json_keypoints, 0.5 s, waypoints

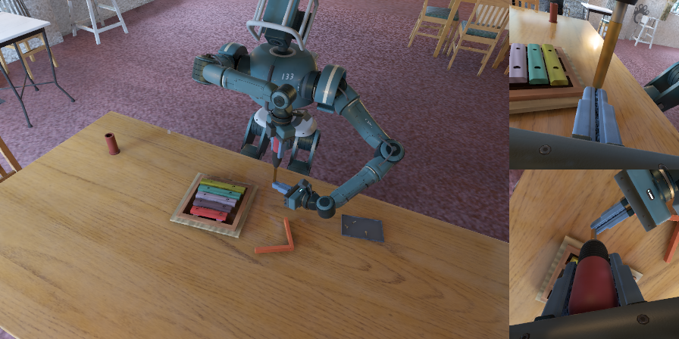R 375 138 1014, 1 -2 -100, 62 79 -1, 35. L 377 148 854, -25 -96 -15, -97 25 0, 1. Base. Camera 1203 427 1718, -67 -30 -67, -43 90 3
{"right": {"points": [374.2, 140.3, 1133.5, 358.0, 116.6, 1013.8, 391.9, 159.7, 1013.3]}, "left": {"points": [406.6, 262.4, 872.0, 366.5, 150.3, 853.7, 387.0, 144.9, 853.8]}, "base": [0.0, 0.0, 0.000]}

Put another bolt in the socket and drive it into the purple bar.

{"right": {"points": [374.6, 140.1, 1134.5, 368.8, 130.2, 1014.7, 381.2, 145.9, 1014.4]}, "left": {"points": [406.5, 262.4, 870.1, 359.2, 152.1, 851.7, 394.2, 143.0, 851.8]}, "base": [0.0, 0.3, 0.000]}
